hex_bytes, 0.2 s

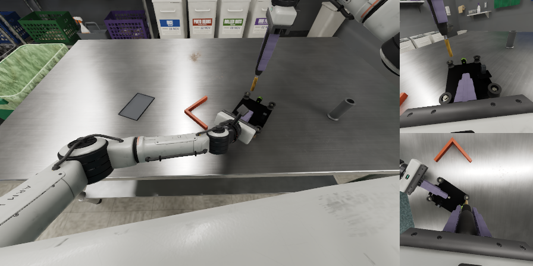R 218 295 498, 0 100 1, 15 -1 99, 34. L 196 446 391, 57 40 72, 78 0 -62, 0. Camera 490, 0 83 56, 100 0 0

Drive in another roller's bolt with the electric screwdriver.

808805806800800800CF0800800800800800800FFF
